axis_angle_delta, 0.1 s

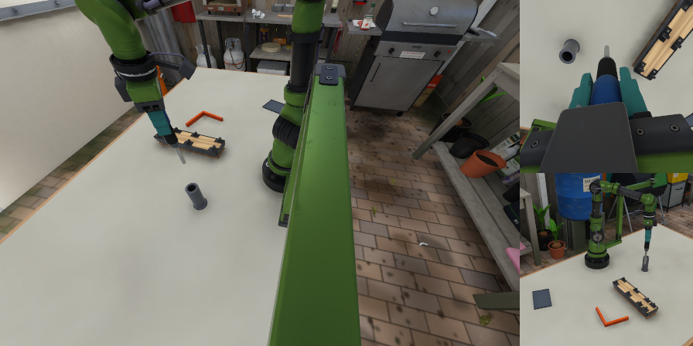R 313 130 279, 13 -6 -99, 58 -80 12, 35. Camera -3 427 540, 14 -60 -78, -97 -23 0

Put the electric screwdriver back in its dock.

position: -2.1 2.9 0.5; rotation: 0.77 0.64 0.00 3.4; gripper: 0.0
